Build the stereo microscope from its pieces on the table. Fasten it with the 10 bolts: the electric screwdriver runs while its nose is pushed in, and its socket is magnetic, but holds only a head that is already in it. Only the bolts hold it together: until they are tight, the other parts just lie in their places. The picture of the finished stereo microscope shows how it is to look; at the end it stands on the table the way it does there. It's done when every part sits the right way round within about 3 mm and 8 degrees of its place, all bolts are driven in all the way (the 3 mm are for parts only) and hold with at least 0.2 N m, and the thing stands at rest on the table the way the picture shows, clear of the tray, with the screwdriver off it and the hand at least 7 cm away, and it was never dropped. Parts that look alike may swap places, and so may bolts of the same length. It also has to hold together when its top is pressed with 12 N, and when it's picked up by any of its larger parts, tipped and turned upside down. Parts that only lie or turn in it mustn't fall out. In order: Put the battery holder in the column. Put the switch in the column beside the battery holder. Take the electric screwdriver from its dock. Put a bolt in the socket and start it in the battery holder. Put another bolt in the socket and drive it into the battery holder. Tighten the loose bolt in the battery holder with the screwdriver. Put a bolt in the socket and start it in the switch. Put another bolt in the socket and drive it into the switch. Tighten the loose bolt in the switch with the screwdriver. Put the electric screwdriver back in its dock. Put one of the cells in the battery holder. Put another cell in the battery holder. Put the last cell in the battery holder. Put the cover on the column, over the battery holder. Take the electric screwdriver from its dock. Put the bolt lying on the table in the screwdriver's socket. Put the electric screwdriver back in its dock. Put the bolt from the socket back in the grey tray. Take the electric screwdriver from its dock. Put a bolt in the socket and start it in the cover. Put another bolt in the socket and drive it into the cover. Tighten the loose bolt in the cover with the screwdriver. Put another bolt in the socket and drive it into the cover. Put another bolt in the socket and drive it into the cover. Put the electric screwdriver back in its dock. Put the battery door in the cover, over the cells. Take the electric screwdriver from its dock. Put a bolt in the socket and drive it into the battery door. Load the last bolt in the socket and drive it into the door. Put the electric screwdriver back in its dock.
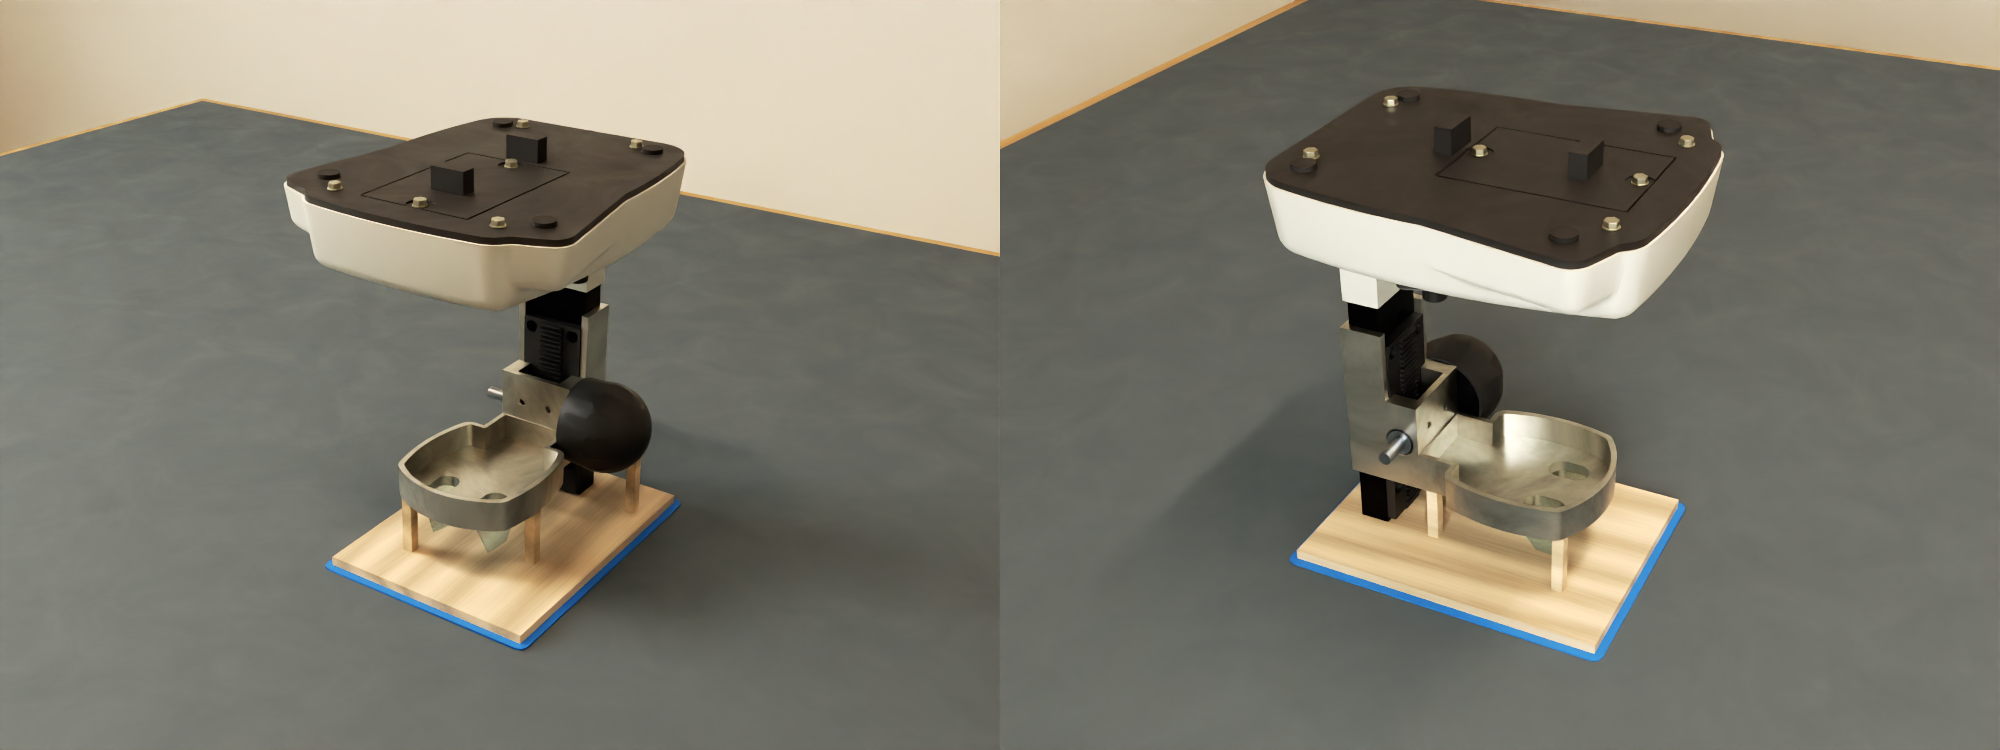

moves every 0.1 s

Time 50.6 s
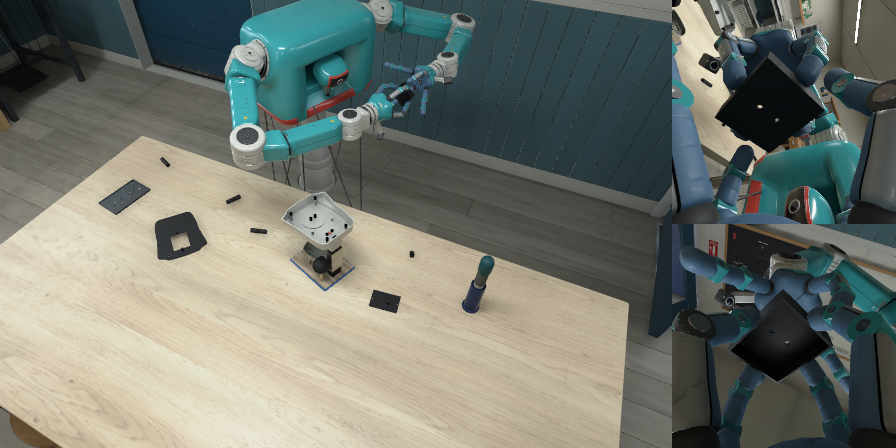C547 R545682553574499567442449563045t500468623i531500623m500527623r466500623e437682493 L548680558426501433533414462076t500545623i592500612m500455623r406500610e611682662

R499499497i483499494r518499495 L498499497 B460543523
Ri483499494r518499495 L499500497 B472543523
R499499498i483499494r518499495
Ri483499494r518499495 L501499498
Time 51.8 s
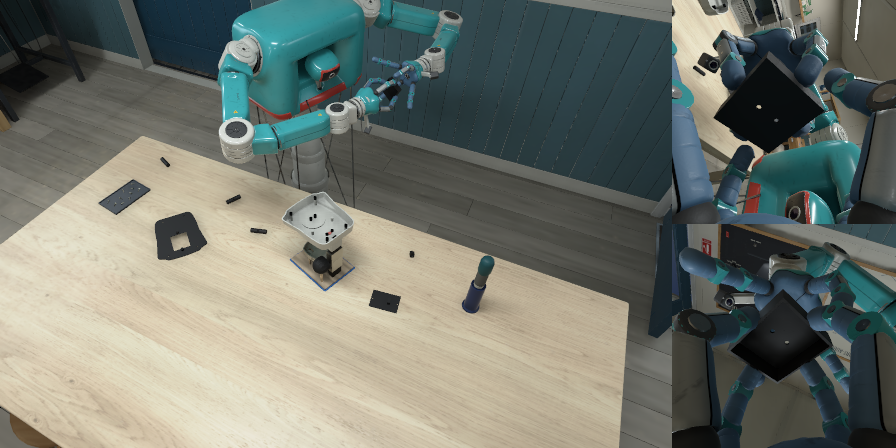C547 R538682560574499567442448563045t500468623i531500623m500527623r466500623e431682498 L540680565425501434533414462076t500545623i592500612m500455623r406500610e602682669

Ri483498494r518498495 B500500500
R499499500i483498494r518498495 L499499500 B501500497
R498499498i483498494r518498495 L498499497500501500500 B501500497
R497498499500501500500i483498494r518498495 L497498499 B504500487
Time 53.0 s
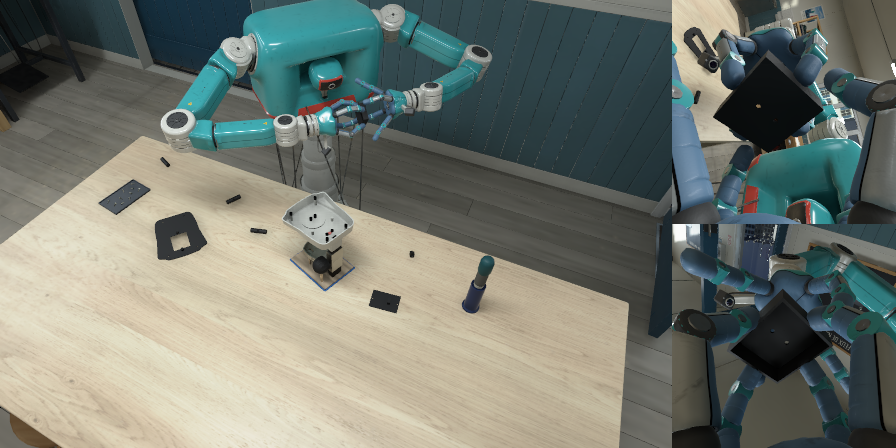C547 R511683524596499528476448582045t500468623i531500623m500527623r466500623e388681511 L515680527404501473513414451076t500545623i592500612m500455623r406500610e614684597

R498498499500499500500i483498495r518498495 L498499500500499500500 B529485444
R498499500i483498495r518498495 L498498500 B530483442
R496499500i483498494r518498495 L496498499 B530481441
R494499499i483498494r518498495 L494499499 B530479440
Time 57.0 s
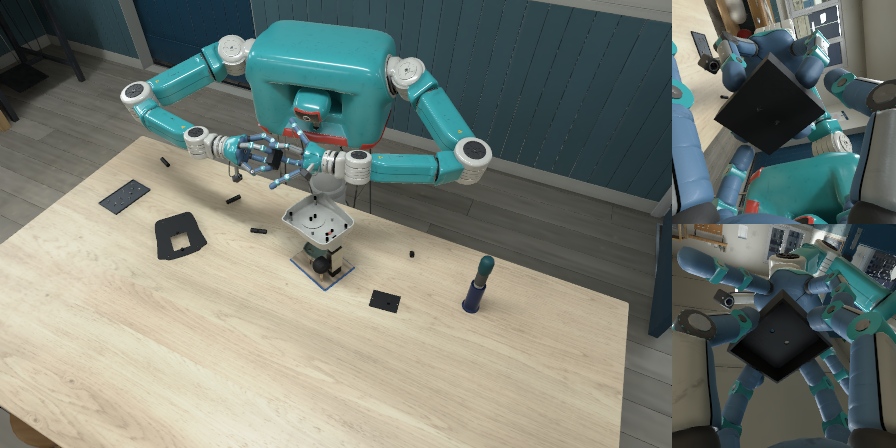C547 R455683482596499471525449582045t500469623i531500623m500527623r466500623e351682548 L460680482405501530484414452076t500545623i592500612m500455623r406500610e583683475

Ri483497494r518497495
Ri483497494r518497495
R500498501i483497494r518497495
Ri483497494r518497495
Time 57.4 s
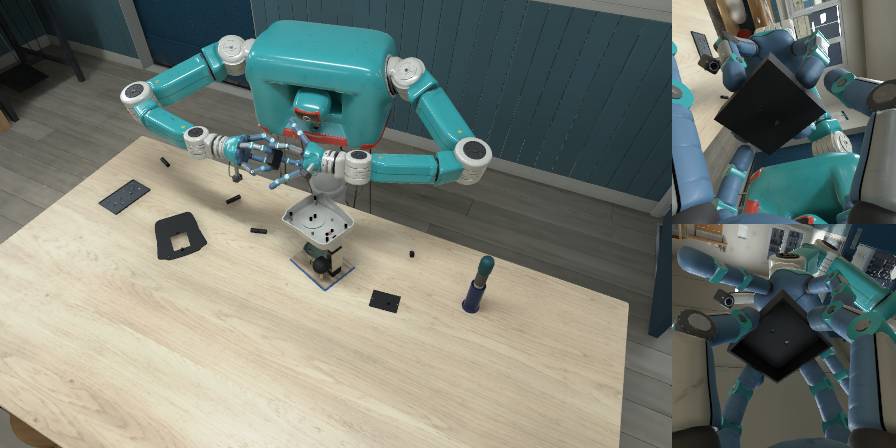C547 R455683482596499471525449582045t500469623i531500623m500527623r466500623e351682548 L460680482405501530484414452076t500545623i592500612m500455623r406500610e583683475

Ri483497494r518497495
R500498501500499500500i483497494r518497495 B500499501
R502498500i483497494r518497495 L502498500500499500500 B499499509
R507498498500498500500i483497494r518497495 L507498499500498500500 B498499523
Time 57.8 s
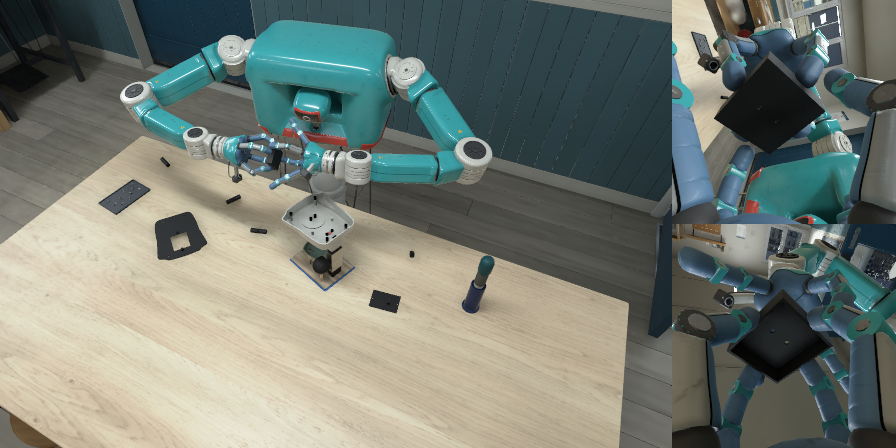C547 R455683482596499472524449582045t500469623i531500623m500527623r466500623e352681547 L461680482404501529485414452076t500545623i592500612m500455623r406500610e584683476

R516498497499496500500i483497494r518497495 L516498498500496500500 B498500539
R522498496499494500500i483497494r518497495 L522498497500494500500 B497501552
R522499494500494500500i483497494r518497495 L522499496500494500500 B496502562
R520499496500495500500i483497494r518497495 L520499499500495500500 B496504568
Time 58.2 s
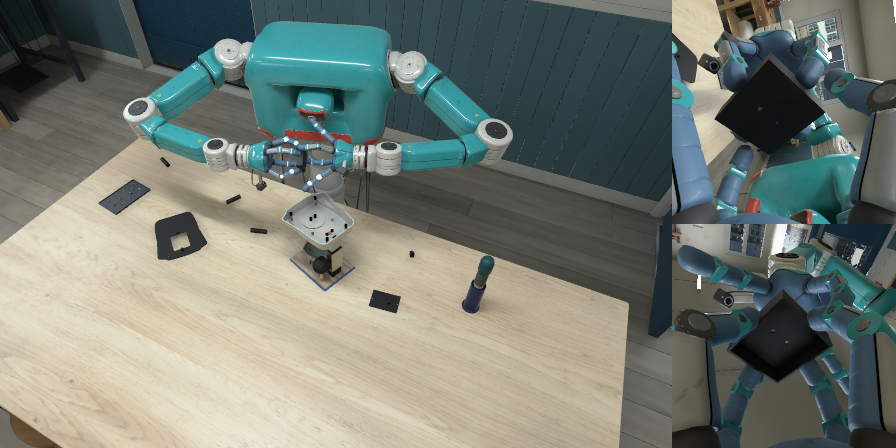C547 R476682479600498493505449586045t500469623i531500623m500527623r466500623e362682522 L481680480400501508495414450076t500545623i592500612m500455623r406500610e603682497

R517499499500496500500i483497494r518497495 L516498501500496500500 B496506570
R512499500i483497494r518497495 L512499500 B497509568
R506498501i483497494r518497495 L506499500 B497511562
R500498500500501500500i483497494r518497495 L500499500500501500500 B498513552
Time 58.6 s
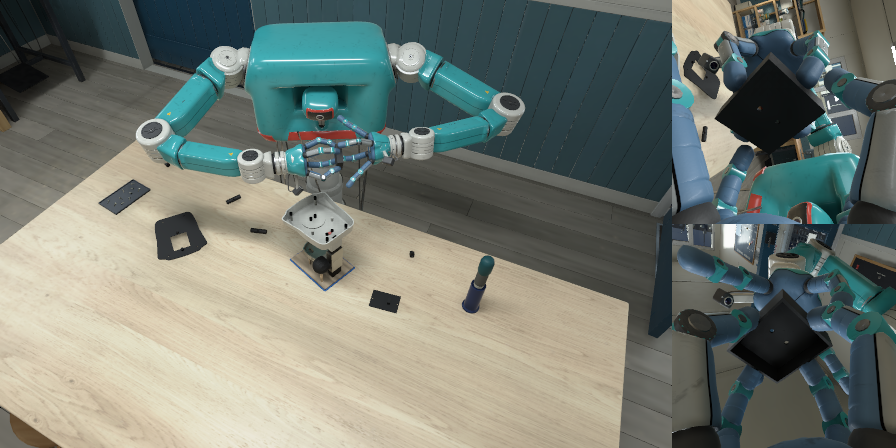C547 R498683480599498516486449585045t500469623i531500623m500527623r466500623e378682498 L502681483401501485507414450076t500545623i592500612m500455623r406500610e618682527

R493498500500503500500i483497494r518497495 L493498500500503500500 B498515539
R488498499500505500500i483497494r518497495 L489498498500505500500 B500516525
R484499499500506500500i483497494r518497495 L484498497500506500500
R484499499500506500500i483497494r518497495 L485499497500505500500
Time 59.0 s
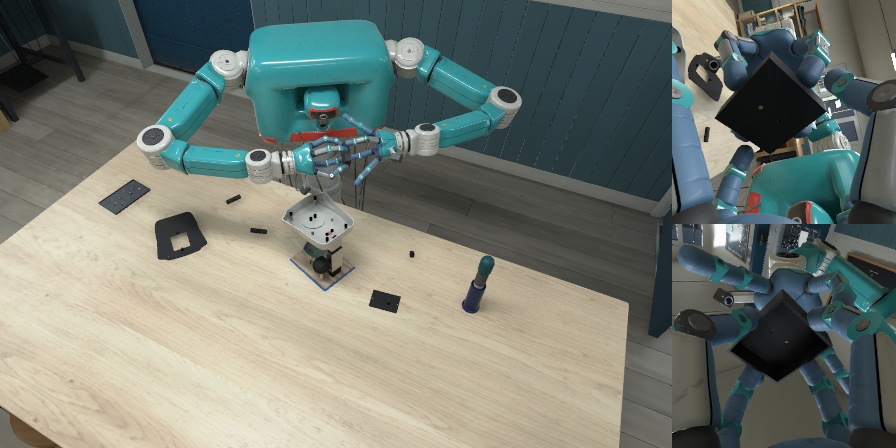C547 R500682481598499517484449585045t500469623i531500623m500527623r466500623e378682493 L504680484401501484507414450076t500545623i592500612m500455623r406500610e617683533

R485498499500505500500i483497494r518497495 L486498498499505500500
R489498501500503500500i483497494r518497495 L490498500
R495498501i483497494r518497495 L495498500500501500500
R498498500i483497494r518497495
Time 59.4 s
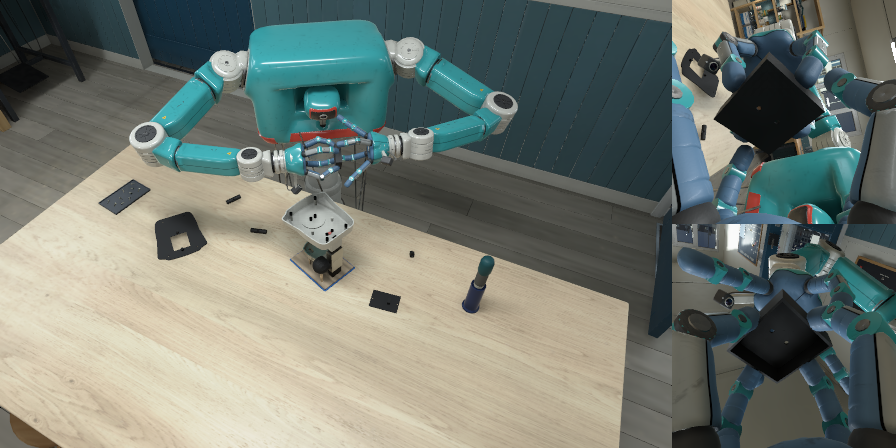C547 R496683481599499512489449585045t500469623i531500623m500527623r466500623e373682496 L500680483401501489505414450076t500545623i592500612m500455623r406500610e614683529

Ri483497494r518497495 L499498501
Ri483497494r518497495
Ri483497494r518497495 L500498501500501500500
Ri483497494r518497495
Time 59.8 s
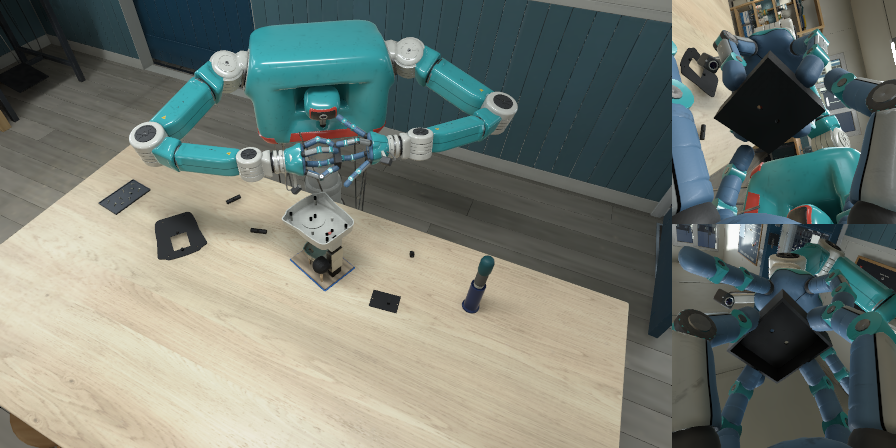C547 R495682481599499512489449585045t500469623i531500623m500527623r466500623e373682496 L500680483401501489505414450076t500545623i592500612m500455623r406500610e613683528

Ri483497494r518497495 L500499501500499500500 B500500500
Ri483497494r518497495
Ri483497494r518497495
Ri483497494r518497495
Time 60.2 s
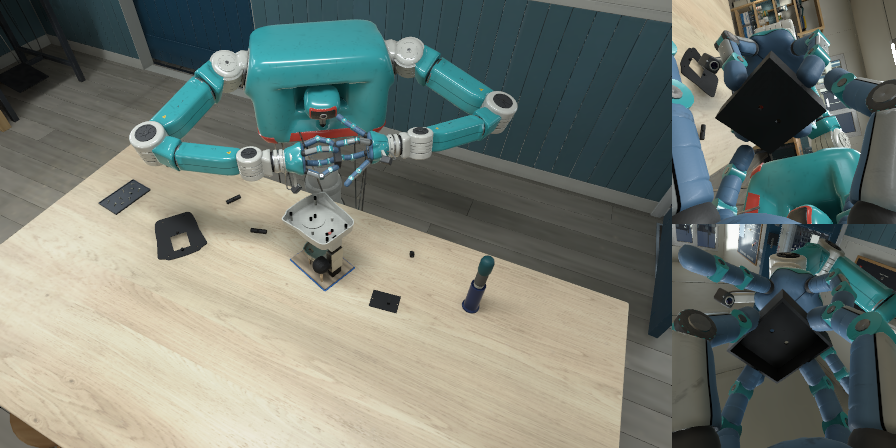C547 R495682481599499512489449585045t500469623i531500623m500527623r466500623e373682496 L500680484401501488505414450076t500545623i592500612m500455623r406500610e614683529

Ri483497494r518497495
Ri483497494r518497495
Ri483497494r518497495
Ri483497494m500486495r518497495
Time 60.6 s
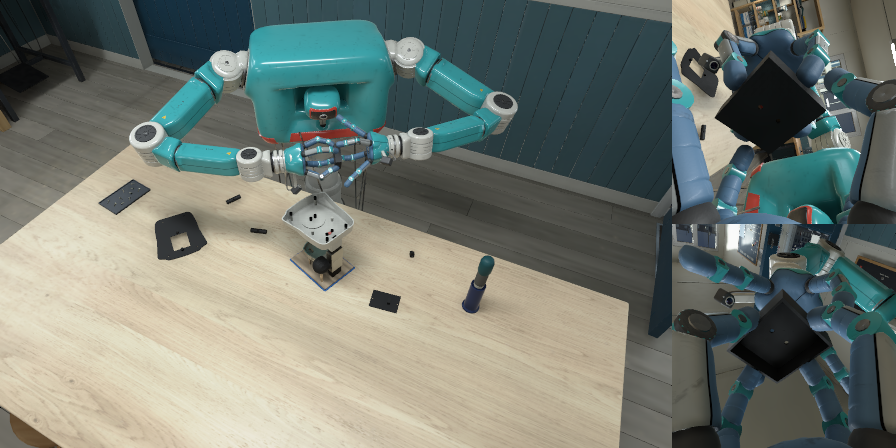C547 R495683481599499512489449585045t500469623i531500623m500527623r466500623e373682496 L500681483401501488505414450076t500545623i592500612m500455623r406500610e614683529

Ri483497494r518497495
Ri483497494r518497495
R500499501500500502500i483497494r518497495 L502498502499500498500
R499501500501500508500i483497494r518497495 L509499503498501494500
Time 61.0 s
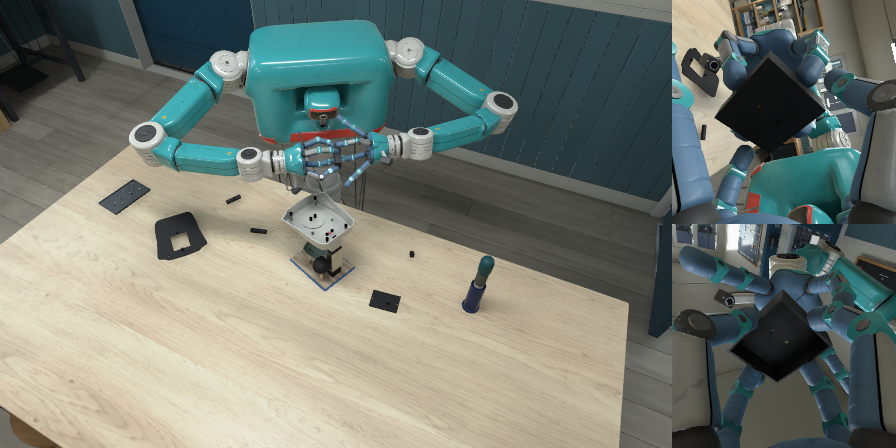C547 R495683481599500512489448585045t500469623i531500623m500527623r466500623e373681496 L500681483401502488504413450076t500545623i592500612m500455623r406500610e614683529

R497503498502500516500i483497494r518497495 L518500506498501489500
R496506496504501525500i483497494r518497495e505429491 L528501509497501482500
R495508494504502531500i483497494r518497495e514419494 L535501511495501478500
R494510492504503535500i483497494r518497495e524420497 L539502513495502476500
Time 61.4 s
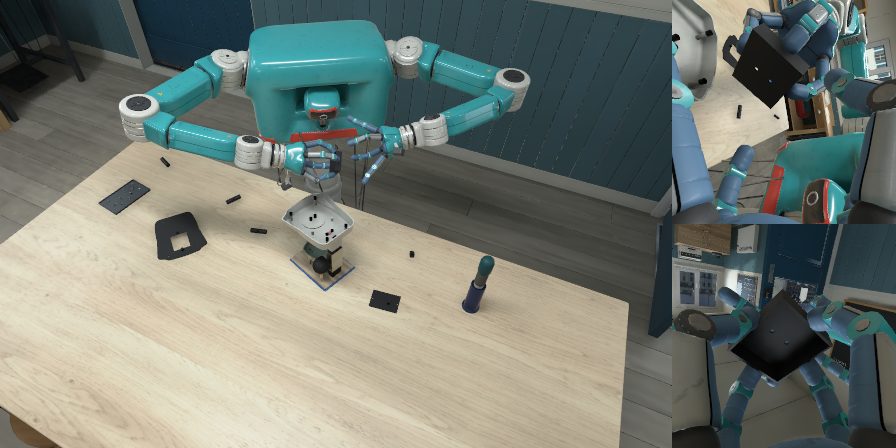C547 R494687479594532512508444583045t500469623i531500623m500527623r466500623e376654493 L511682486404525489483413455076t500545623i592500612m500455623r406500610e621665535

R494513490505505538500i483497494r518497495e535427499 L541503515495503474500
R495514490504507540500i483497494r518497495e547432500 L543502515495504473500
R495516491503508544500i483497494r518497495 L546504516495506470500
R496515490502510546500i483497494r518497495 L550504515496507468500
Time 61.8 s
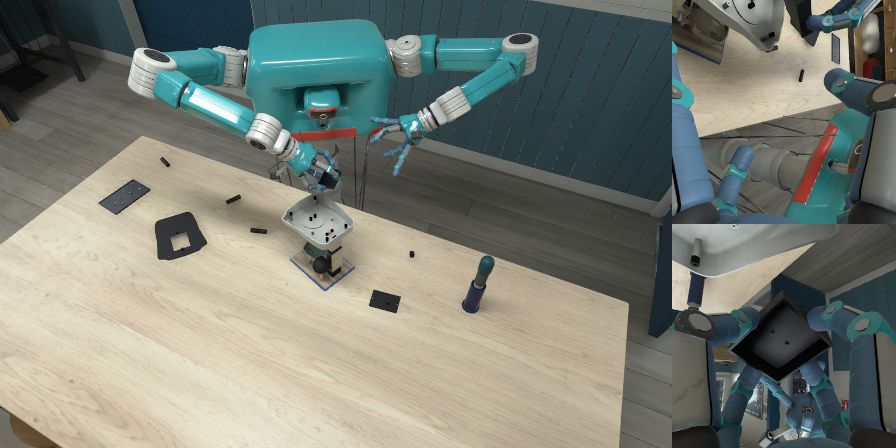C547 R490695474561579508546456577045t500469623i531500623m500527623r466500623e395625493 L530685493421560491446424463077t500545623i592500612m500455623r406500610e625646547

R496515491500511545500i483497494r518497495 L553507516496507468500
R496514492498511540500i483497494r518497495 L553509516497508468500
R496511494498508531500i483497494r518497495 L551508516498509468500
R498506497498505519500i483497494r518497495 L549507516499510468500
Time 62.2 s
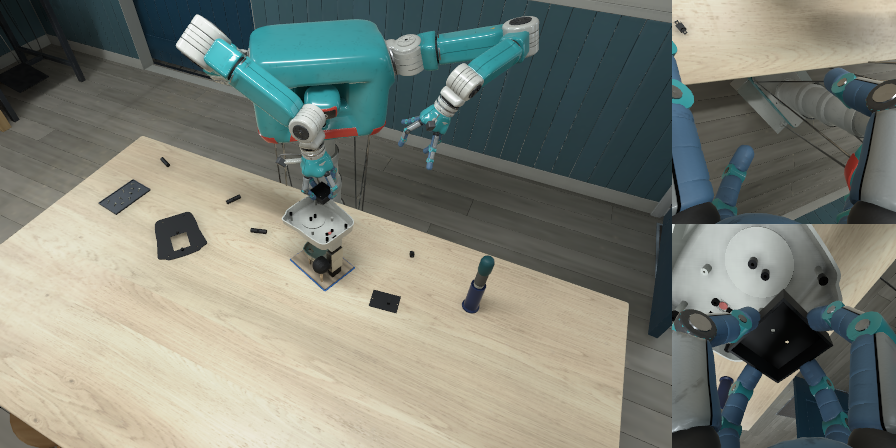C547 R487702470508600501573493568045t500469623i531500623m500527623r466500623e426613497 L554690500457590495414457474077t500545623i592500612m500455623r406500610e626640556

R499502500499502509500i483497494r518497495 L547506517501510469500
R500499501i483497494r518497495 L543504516501509471500
Ri483497494r518497495 L532502512501507479500
R500499501i483497494r518497495 L520501508501505487500
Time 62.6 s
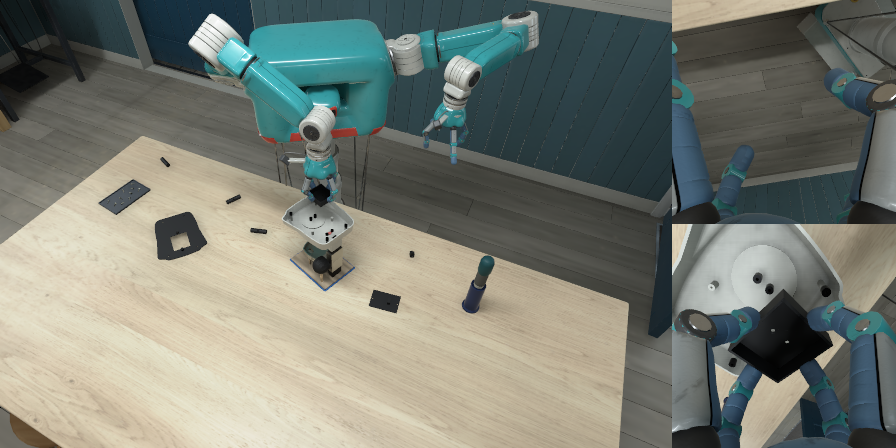C547 R487703469500600500574500567045t500469623i531500623m500527623r466500623e431613498 L573693506495600499401495485077t500545623i592500612m500455623r406500610e627638559

Ri483497494r518497495 L509500504501503494500
Ri483497494r518497495 L502499502501501498500
Ri483497494r518497495
Ri483497494r518497495
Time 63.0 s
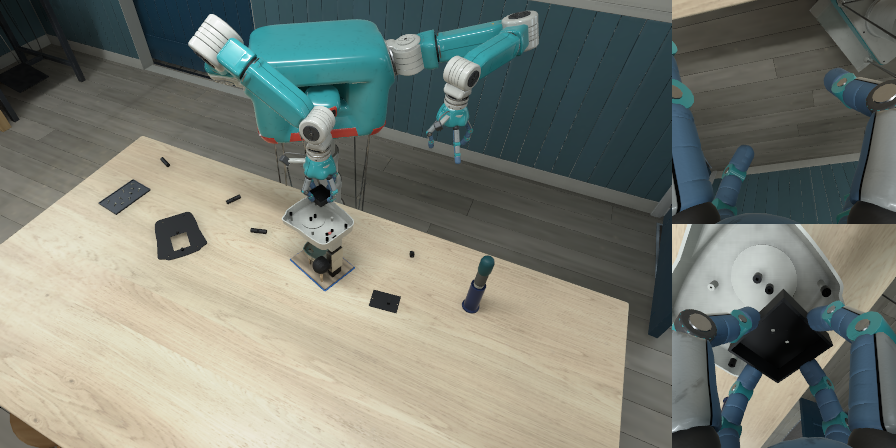C547 R487703469500600500574499567045t500469623i531500623m500527623r466500623e431614498 L576693507500600500401501488077t500545623i592500612m500455623r406500610e627638559

Ri483497494r518497495
Ri483497494r518497495
Ri483497494r518497495
Ri483497494r518497495
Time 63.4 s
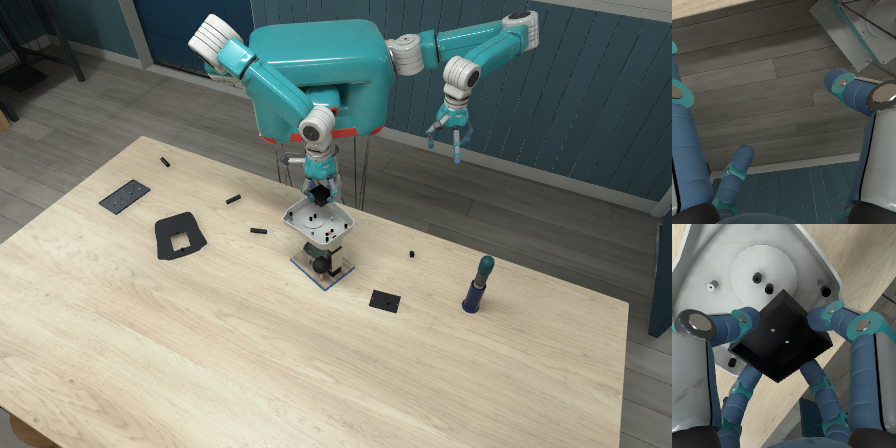C547 R487703469500600500574499567045t500469623i531500623m500527623r466500623e431614498 L576693507500600500401500488077t500545623i592500612m500455623r406500610e626638559

Ri483497494r518497495
Ri483497494r518497495
Ri483497494r518497495
Ri483497494r518497495
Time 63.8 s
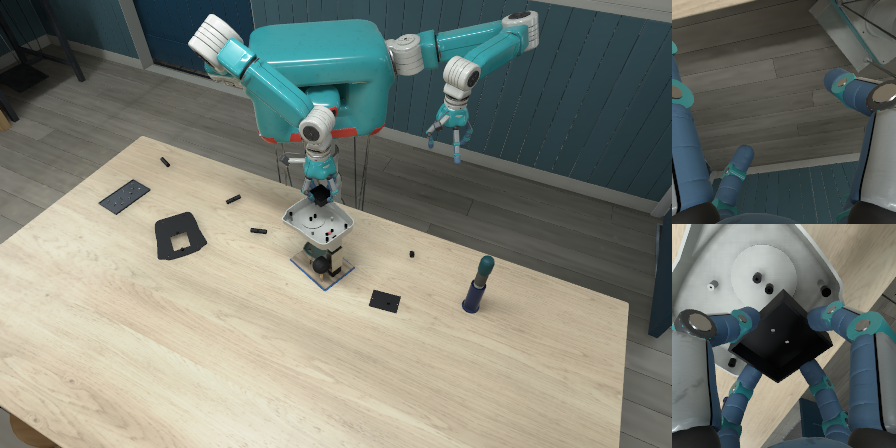C547 R487703469500600500574499567045t500469623i531500623m500527623r466500623e430614498 L576693507500600500401500488077t500545623i592500612m500455623r406500610e626638559

Ri483497494r518497495
Ri483497494r518497495
Ri483497494r518497495
Ri483497494r518497495
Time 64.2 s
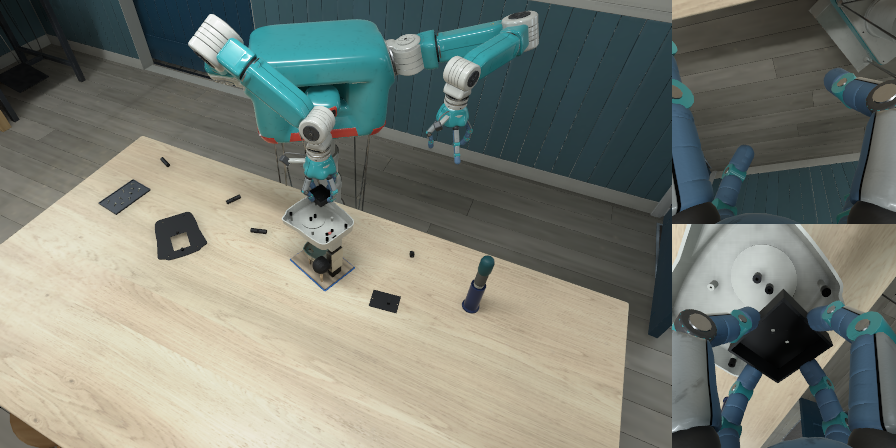C547 R487703469500600500574499567045t500469623i531500623m500527623r466500623e430614498 L576693507500600500401500488077t500545623i592500612m500455623r406500610e626638559

Ri483497494r518497495
Ri483497494r518497495
Ri483497494r518497494
R496502499i483497494r518496494
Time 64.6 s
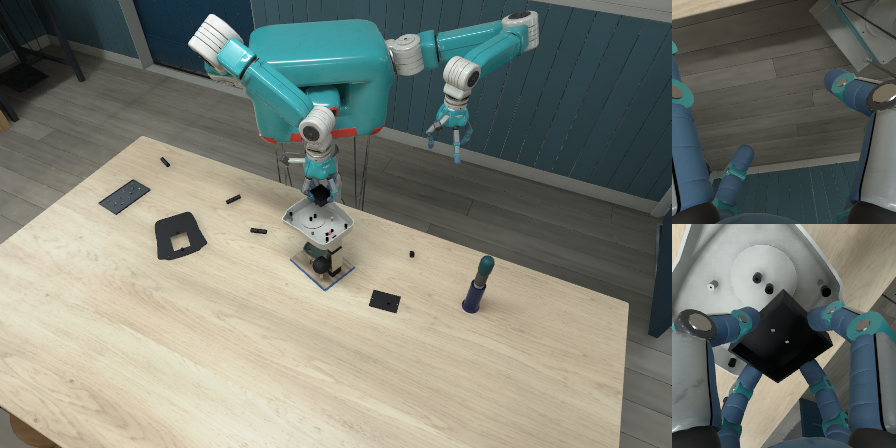C547 R487703469500600500574499567045t500469623i531500623m500527623r466500623e430614498 L576693507500600500401500488077t500545623i592500612m500455623r406500610e626638559

R491507496501499499500i483496494r518496495
R487514493i483496494r518496495
R485519491501499499500i483496494r518496495
R489518493i483496494r518496495
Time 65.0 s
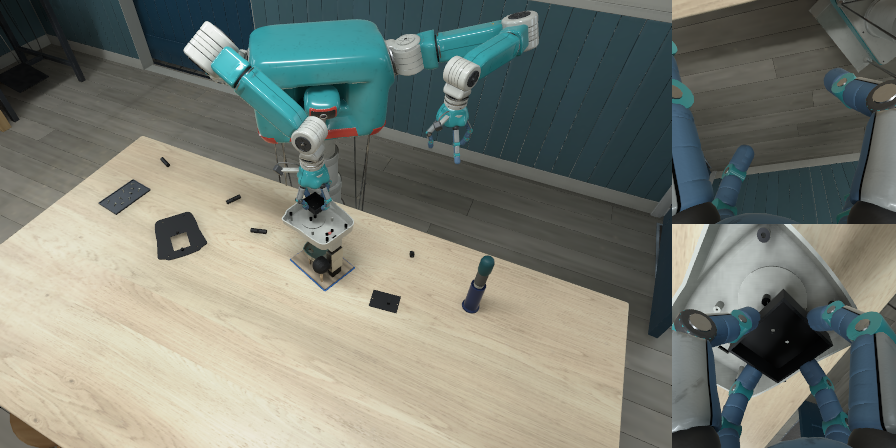C547 R483708467501600502574498568045t500469623i531500623m500527623r466500623e427617495 L576693507500600500401500488077t500545623i592500612m500455623r406500610e626638559

R494515496i483496494r518496495
R498512499i483496494r518496495
R500509500i483496494r518496495
R501506500i483496494r518496495
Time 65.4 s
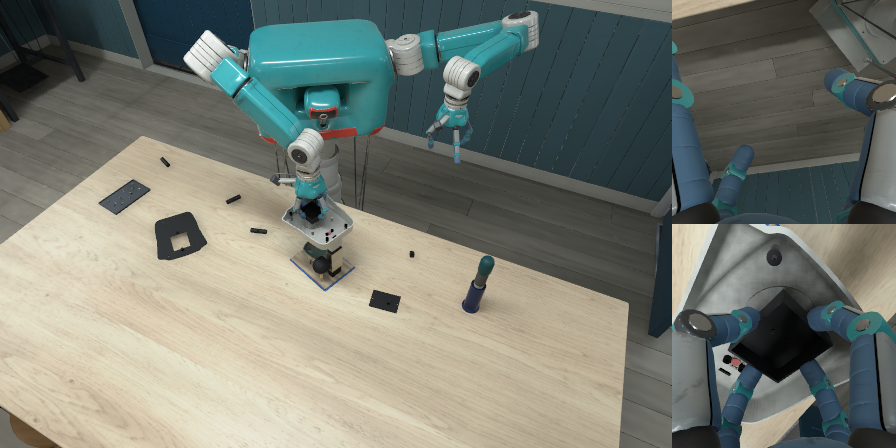C547 R480716465502600502573497568045t500469623i531500623m500527623r466500623e427621493 L576693507500600500401500488077t500545623i592500612m500455623r406500610e626638559

R500503500i483496494r518496495
R500501501i483496494r518496495
Ri483496494r518496495
Ri483496494r518496495
